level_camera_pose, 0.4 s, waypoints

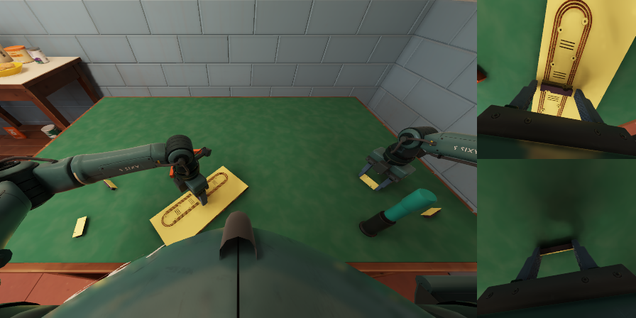R 498 498 341, 0 100 0, 42 0 -91, 58. L -143 484 276, 0 100 -1, 71 -1 -70, 72. Base. Head 0 48. Camera 513, 0 74 67, 100 0 0
R624624335500600500542500409058 L464621319500600499571499430072 B500500500 E500500

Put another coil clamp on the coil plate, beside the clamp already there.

R624615335499600500544501410049 L465612319502600499572498431072 E499500
